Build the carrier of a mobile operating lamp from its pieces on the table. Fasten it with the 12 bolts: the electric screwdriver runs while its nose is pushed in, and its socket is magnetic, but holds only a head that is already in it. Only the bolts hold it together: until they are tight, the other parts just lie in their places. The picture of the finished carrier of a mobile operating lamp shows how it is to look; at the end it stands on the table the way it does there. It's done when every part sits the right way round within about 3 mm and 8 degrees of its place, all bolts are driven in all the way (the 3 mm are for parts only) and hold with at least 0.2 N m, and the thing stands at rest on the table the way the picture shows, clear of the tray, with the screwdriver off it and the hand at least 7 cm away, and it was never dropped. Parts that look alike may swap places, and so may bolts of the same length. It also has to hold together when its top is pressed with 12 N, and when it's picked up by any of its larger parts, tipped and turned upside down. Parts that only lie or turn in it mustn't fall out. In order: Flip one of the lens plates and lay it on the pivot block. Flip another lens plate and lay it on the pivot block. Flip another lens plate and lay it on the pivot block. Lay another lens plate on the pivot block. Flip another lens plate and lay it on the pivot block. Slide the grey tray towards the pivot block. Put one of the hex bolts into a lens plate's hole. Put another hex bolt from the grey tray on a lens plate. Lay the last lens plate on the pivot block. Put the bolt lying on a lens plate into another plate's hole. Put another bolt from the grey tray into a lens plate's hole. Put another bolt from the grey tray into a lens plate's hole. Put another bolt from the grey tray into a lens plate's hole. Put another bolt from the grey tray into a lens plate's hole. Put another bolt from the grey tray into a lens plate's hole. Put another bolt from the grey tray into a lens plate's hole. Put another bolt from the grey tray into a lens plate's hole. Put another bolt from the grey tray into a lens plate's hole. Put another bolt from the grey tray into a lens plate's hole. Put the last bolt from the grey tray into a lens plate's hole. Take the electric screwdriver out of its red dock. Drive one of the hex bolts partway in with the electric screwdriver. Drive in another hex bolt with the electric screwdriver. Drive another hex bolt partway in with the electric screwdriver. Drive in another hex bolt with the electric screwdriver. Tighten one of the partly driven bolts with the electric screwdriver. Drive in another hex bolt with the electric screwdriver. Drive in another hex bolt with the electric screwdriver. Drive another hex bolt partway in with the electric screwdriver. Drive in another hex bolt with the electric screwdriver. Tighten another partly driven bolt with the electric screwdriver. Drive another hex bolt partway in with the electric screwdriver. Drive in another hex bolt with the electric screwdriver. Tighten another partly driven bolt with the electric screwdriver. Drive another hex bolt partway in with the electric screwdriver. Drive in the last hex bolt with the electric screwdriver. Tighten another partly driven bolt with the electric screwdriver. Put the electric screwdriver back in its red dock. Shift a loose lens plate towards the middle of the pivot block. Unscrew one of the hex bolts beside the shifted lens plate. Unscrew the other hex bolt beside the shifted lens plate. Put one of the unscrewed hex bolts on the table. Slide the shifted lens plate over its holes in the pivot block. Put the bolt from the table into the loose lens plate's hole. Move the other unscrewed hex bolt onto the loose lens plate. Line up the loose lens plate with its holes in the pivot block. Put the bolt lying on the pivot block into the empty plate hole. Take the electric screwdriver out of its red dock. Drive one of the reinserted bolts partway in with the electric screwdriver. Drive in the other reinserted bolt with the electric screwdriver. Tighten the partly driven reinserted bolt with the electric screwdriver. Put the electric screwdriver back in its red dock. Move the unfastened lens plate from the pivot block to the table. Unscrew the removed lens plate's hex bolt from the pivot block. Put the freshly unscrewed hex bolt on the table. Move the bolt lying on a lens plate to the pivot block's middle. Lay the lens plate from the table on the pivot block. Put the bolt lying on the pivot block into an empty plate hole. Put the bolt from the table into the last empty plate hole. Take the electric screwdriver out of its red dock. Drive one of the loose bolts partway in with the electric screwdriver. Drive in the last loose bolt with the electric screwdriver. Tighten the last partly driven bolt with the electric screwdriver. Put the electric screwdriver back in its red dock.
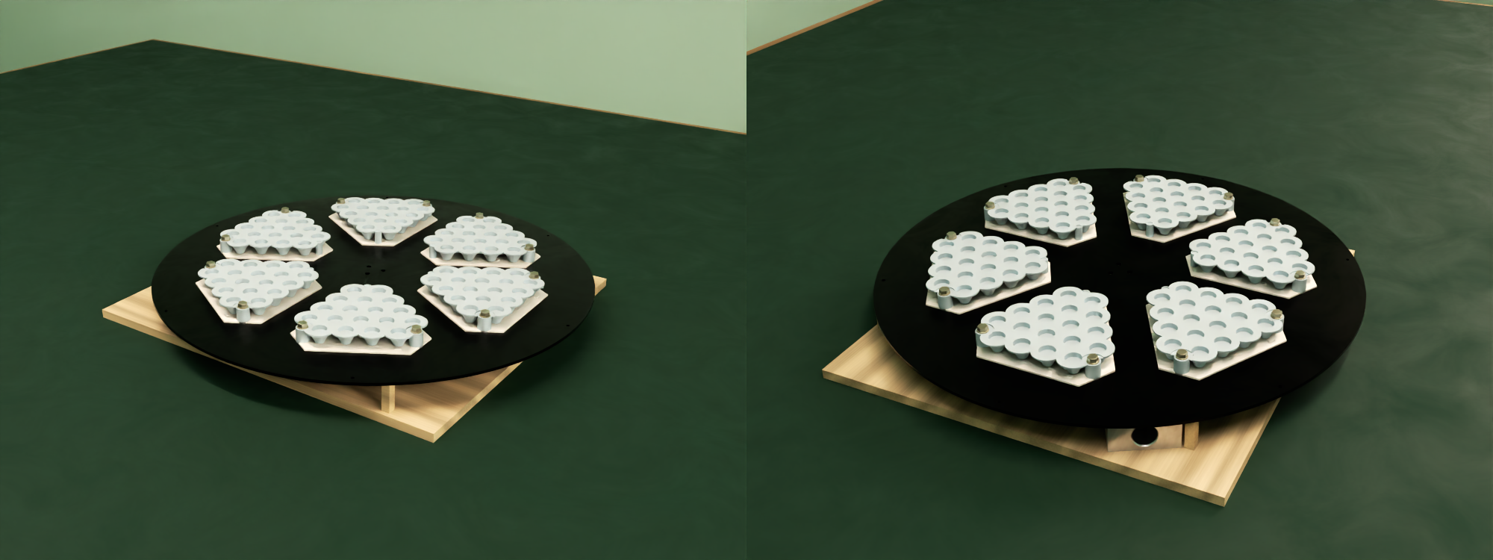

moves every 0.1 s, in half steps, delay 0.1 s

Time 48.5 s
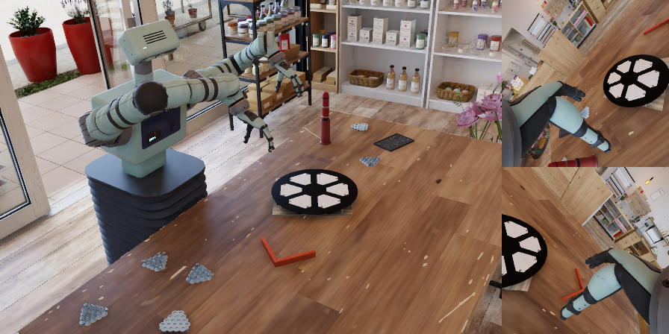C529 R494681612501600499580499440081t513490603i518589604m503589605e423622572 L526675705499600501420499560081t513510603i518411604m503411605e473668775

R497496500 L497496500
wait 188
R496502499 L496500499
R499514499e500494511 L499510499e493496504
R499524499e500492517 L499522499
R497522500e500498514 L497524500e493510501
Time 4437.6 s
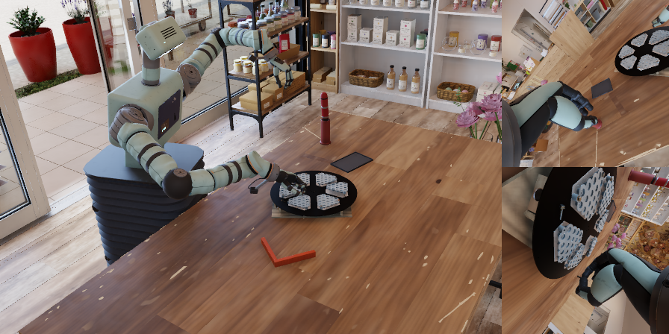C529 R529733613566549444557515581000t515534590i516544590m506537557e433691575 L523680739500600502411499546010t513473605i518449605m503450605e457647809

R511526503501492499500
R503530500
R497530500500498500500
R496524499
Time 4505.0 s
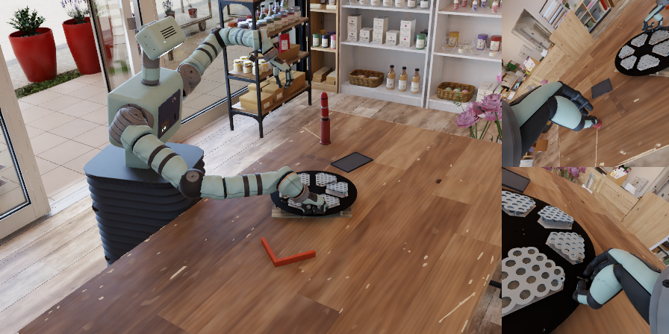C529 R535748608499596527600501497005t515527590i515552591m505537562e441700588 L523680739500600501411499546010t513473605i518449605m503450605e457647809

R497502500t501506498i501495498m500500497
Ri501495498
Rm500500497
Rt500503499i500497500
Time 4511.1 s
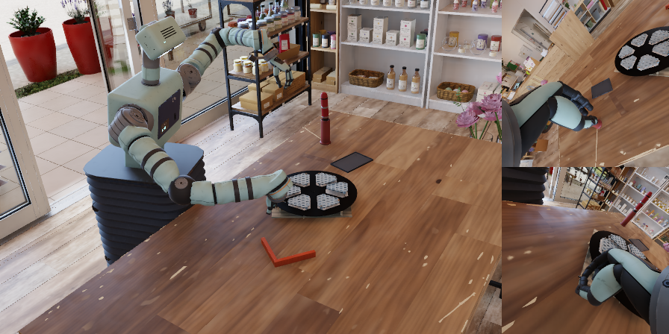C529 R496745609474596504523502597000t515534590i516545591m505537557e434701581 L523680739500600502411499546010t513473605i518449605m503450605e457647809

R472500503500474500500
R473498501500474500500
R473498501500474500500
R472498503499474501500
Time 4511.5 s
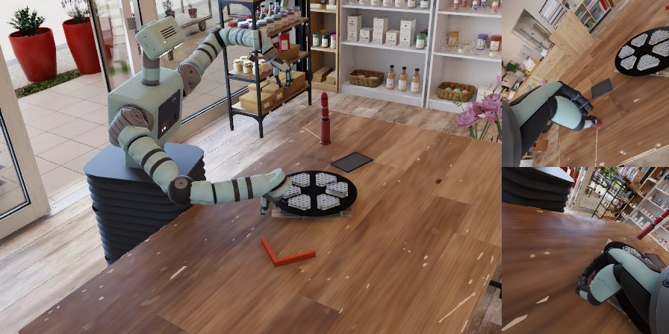C529 R491745609474597499503502600000t515534590i516544591m505537557e433701580 L523680739500600502411499546010t513473605i518449605m503450605e457647809

R472498503499474501500
R473500504501474501500
R475502503501476501500
R479506501500482500500
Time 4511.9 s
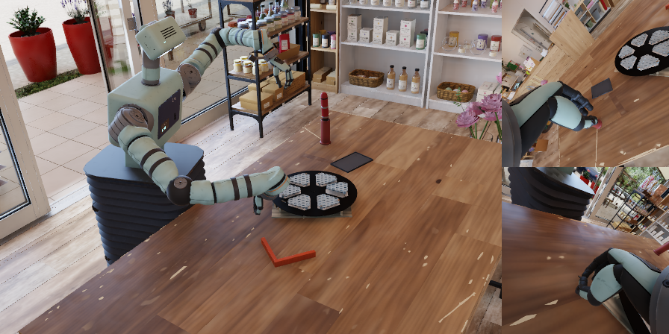C529 R485745610474596494483502599000t515534590i516544591m505537557e432701580 L523680739500600502411499546010t513473605i518449605m503450605e457647809

R484514501500490500500
R492520500500494500500
R497520497
R500514497
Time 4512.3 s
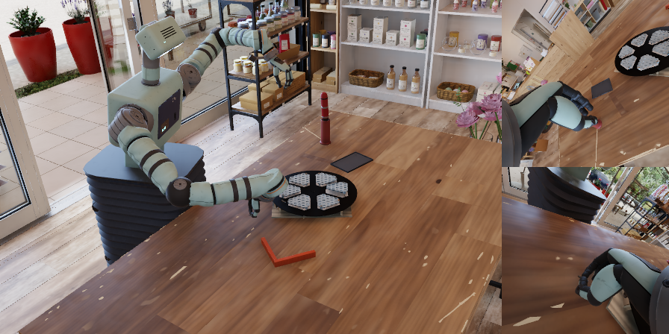C529 R483749610475596492476502597000t515534590i516544591m505537557e432703581 L523680739500600502411499546010t513473605i518449605m503450605e457647809

R499508499
hold
hold
R500498500
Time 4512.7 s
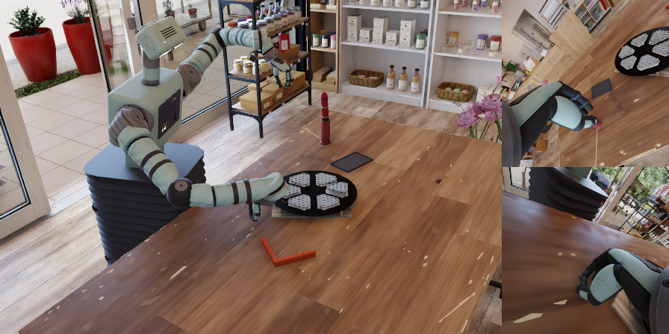C529 R483751609475596492476502597000t515534590i516544591m505537557e432703581 L523680739500600501411499546010t513473605i518449605m503450605e457647809

hold
hold
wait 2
R497498500
R496502501
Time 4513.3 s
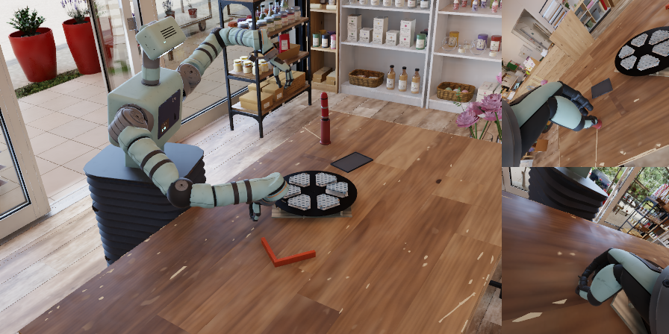C529 R483752609475596492476502597000t515534590i516544591m505537557e432704581 L523680739500600501411499546010t513473605i518449605m503450605e457647809

R496506501
R497508500
R497508500
R497506500
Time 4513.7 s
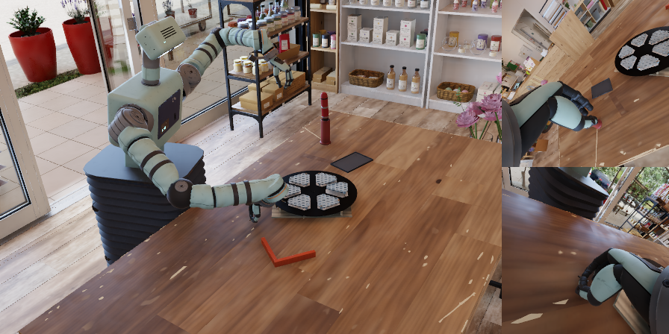C529 R483754609475596492476502597000t515534590i516544591m505537557e432705582 L523680739500600502411499546010t513473605i518449605m503450605e457647809

R497506500
R497496500
R499496499i500499500
hold
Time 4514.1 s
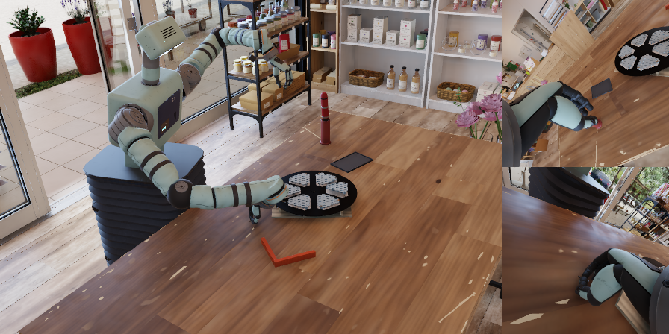C529 R483754610475596492476502597000t515534590i516544591m505537557e432705582 L523680739500600501411499546010t513473605i518449605m503450605e457647809

hold
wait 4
Ri500499500
Rt500499500i500501500
hold
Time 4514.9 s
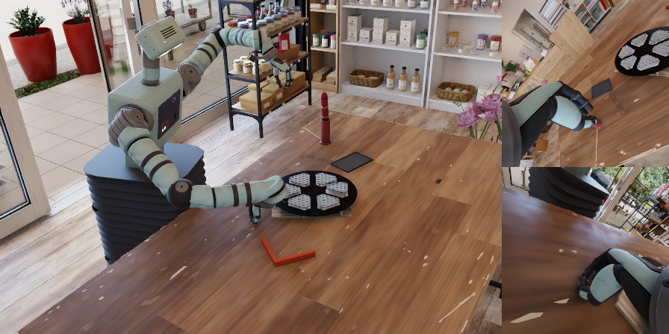C529 R483754609475596492476502597000t515534590i516544591m505537557e432705582 L523680739500600501411499546010t513473605i518449605m503450605e457647809

Rt500498500i500502500
Rt500497500i500503500
Ri499503500
Ri499503500m500500502
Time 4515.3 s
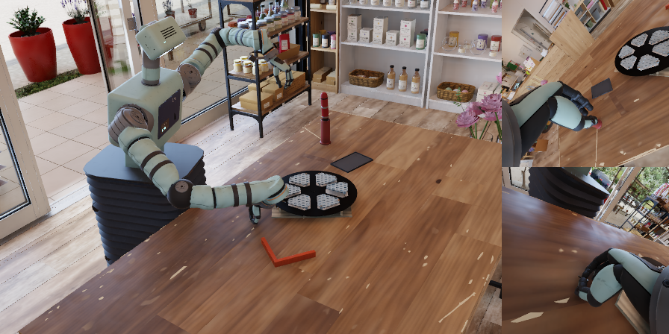C529 R483754609475596492476502597000t515531590i516547591m505537557e432705582 L523680739500600501411499546010t513473605i518449605m503450605e457647809

Rt499498501i499502501
hold
Rm500500502
Ri500501500
Rt500499500m500500502
R497496500t500496500i500503500m500500502
R497494500
hold
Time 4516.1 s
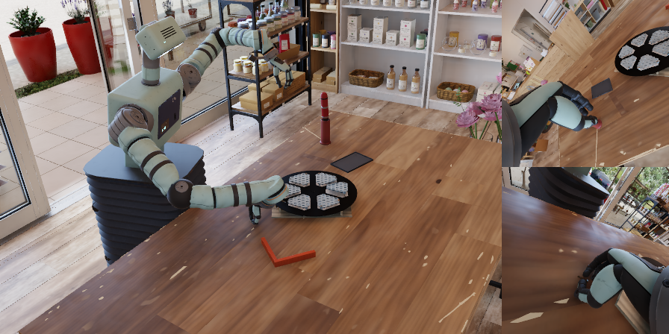C529 R483754610475596492476502597003t515528591i515551592m505536561e432705582 L523680739500600501411499546010t513473605i518449605m503450605e457647809

Rt500499500m500500501
R500494500
R504488501
R507482501
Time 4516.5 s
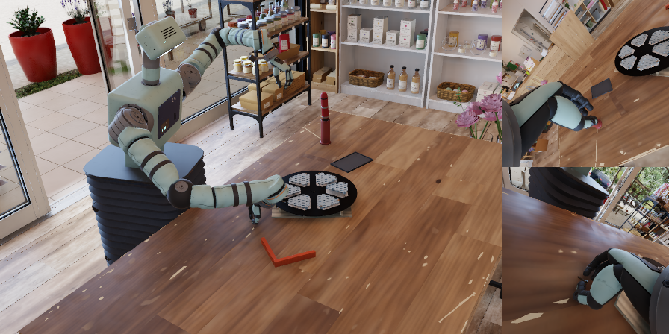C529 R484753610475596492476502597006t515526591i515552592m505536562e433704582 L523680739500600502411499546010t513473605i518449605m503450605e457647809

R508476503
R507478504
R506482503
R503488500
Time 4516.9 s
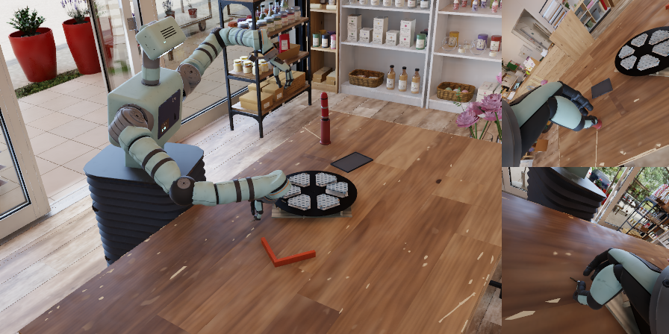C529 R486749610475596492476502597006t514526591i515552592m505536562e435702582 L523680739500600501411499546010t513473605i518449605m503450605e457647809

R500494500
hold
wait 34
R497496500
R497488500
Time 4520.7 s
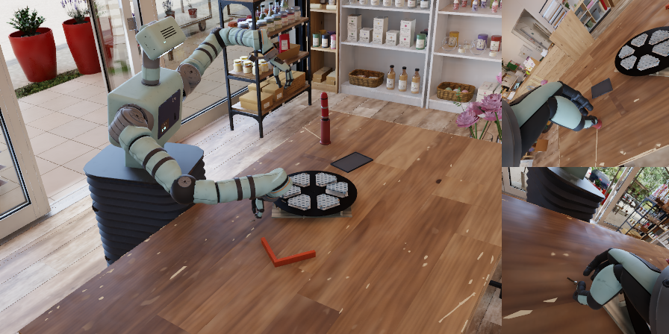C529 R486748610475596492476502597006t514526591i515552592m505536562e435701582 L523680739500600502411499546010t513473605i518449605m503450605e457647809

R497476500
R496460499500502500500
R492448497500504500500t500498500i499502500
R490452493500510500500t500493501i499508500
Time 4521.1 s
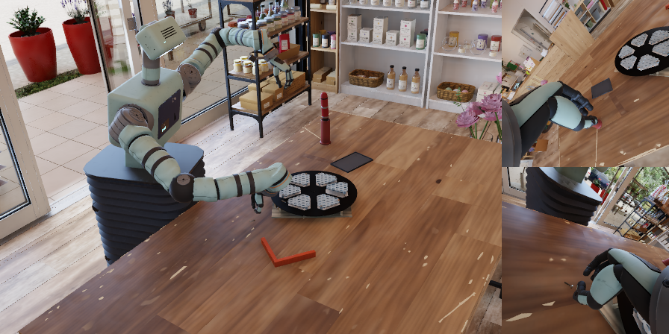C529 R486741610475596492477502597006t514526591i515553592m505536562e434697579 L523680739500600501411499546010t513473605i518449605m503450605e457647809

R492462489500518497500t499492500
R489474486501528496500
R487482484501534496500
R487484484499534496500t500499500
